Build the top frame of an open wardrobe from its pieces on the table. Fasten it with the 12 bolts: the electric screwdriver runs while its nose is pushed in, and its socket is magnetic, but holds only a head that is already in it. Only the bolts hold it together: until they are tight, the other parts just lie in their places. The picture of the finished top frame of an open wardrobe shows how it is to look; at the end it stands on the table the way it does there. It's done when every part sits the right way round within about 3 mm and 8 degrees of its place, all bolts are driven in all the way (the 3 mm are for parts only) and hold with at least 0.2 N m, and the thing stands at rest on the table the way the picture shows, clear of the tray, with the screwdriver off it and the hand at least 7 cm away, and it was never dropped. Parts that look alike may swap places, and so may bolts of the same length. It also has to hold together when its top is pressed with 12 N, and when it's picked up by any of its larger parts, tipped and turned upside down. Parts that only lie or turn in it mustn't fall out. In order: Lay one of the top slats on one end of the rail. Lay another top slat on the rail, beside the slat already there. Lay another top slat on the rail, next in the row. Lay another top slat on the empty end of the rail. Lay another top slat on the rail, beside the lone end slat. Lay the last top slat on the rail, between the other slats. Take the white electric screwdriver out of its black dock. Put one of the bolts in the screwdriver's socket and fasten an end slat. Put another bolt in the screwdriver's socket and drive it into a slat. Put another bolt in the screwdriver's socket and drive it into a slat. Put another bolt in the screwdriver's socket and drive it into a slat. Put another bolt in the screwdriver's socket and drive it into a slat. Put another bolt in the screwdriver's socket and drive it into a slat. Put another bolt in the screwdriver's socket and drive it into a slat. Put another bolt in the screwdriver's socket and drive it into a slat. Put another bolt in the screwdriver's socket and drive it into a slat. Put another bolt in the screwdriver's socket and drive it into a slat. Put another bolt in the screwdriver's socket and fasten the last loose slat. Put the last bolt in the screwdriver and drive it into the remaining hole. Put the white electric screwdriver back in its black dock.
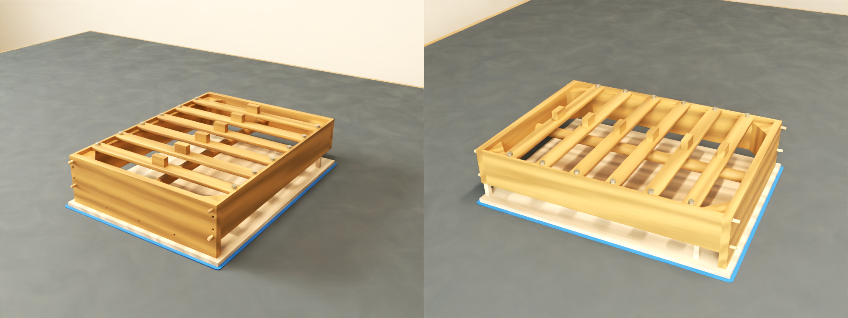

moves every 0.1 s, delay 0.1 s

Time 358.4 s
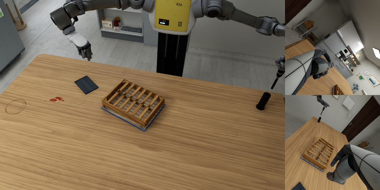C547 R423692500500600500581500441011t515532634i516570635m507547580r489544571e397668596 L658677473400501504504493600000t525418621i525411608m505456577r487457576e698697582

hold
Lm501499495r500500497
hold
Lr500500497
Rt500499501i500502501 Lm500498495
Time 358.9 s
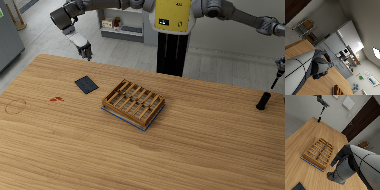C547 R423692500500600500581500441011t515532634i516570635m507547580r489544571e397668596 L658677473400501504504493600000t525418621i525411608m506457577r487458575e698697582

Rt498490502i499512502 Li500508499r500500496
Rt496476502i499527502
Rt495469500i500534499 Lm500498495
Rt495470497i501528496
Rt497481496 Li499508499
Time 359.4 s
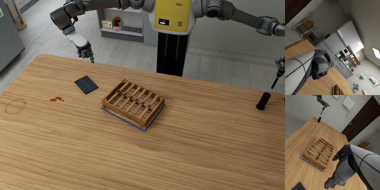C547 R423692500500600500581500441055t511504636i516603637m507547580r489544571e397668596 L658677473400501504504493600000t525418621i526411607m505458576r487459574e698697582

hold
Lm500498495
Rt500499500
hold
Lm501498495 B500499500
